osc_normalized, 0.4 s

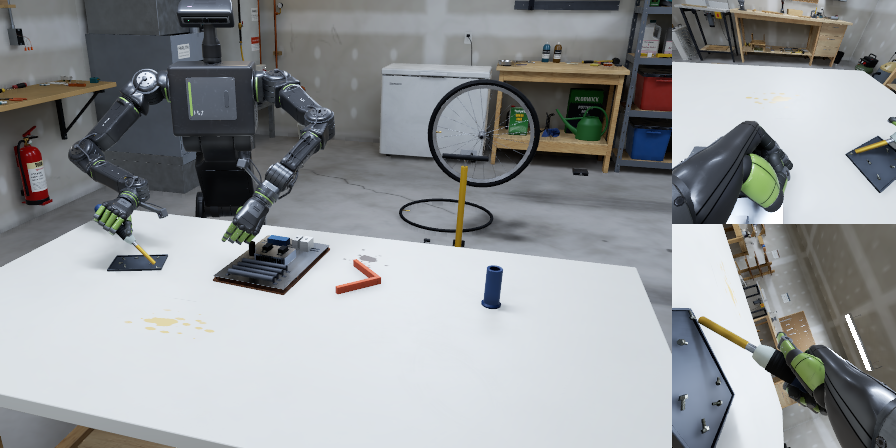R 607 -244 846, 60 -48 -64, 80 29 53, 0, tips 65 97 77, 22 31 74, 5 28 63, -11 28 59, -27 38 70. L 638 95 857, -17 -61 -77, -98 15 10, 0, tips 21 -44 80, 17 -47 124, 6 -44 74, -10 -40 66, -22 -38 60. Base. Camera 2140 318 1476, -93 5 -36, 5 100 0

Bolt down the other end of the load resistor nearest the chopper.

[-0.021, -0.078, -0.185, 0.305, -0.126, 0.025, 0.99, 0.000, 0.000, 0.000, 0.000, 0.000, 0.000, 0.000, 0.000, 0.000, 0.000, 0.000, 0.000, 0.000, 0.000, 0.000, 0.000, 0.000, 0.000, 0.000, 0.000, 0.000, 1.00, 0.000, 0.000, 0.000, 0.000, 0.000, 0.000, 0.000, 0.000, 0.000, 0.000, 0.000, 0.000, 0.000, 0.000, 0.000, 0.000, 0.000, 0.000]
